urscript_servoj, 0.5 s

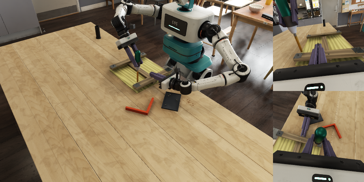R joints 106 11 -98 62 -45 68 127, 529 97 191, -9 61 -79, 99 14 0, 32. L joints 49 66 -67 100 -23 53 -97, 439 124 88, 7 -98 -18, -100 -7 0, 2. Torso joints 227. Base. Camera 1138 889 839, -46 -61 -65, -80 60 -1
servoj([1.8442, 0.1911, -1.7017, 1.0878, -0.7849, 1.1875, 2.2252]) # right
rq_move(192) # right
servoj([0.8529, 1.1517, -1.1610, 1.7380, -0.3949, 0.9212, -1.6862]) # left
rq_move(251) # left
set_torso([0.227])
set_base([0.000, 0.000, 0.0000])

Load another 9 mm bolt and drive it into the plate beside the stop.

servoj([1.9985, 0.2489, -1.6743, 1.3112, -0.7630, 1.1464, 2.4462]) # right
rq_move(255) # right
rq_move(255) # left
set_base([0.000, 0.000, 0.0001])
